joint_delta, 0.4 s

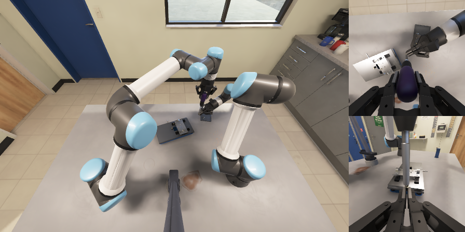R joints -15 31 101 62 47 14, 502 -228 872, -49 84 -23, 87 50 -1, 3. L joints 45 38 45 83 90 43, 491 -209 1069, 0 0 -100, -5 -100 0, 34. Camera -86 -1 1616, 60 -1 -80, -1 -100 0

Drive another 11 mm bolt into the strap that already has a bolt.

R500497498494500499497 L500500500500500500491
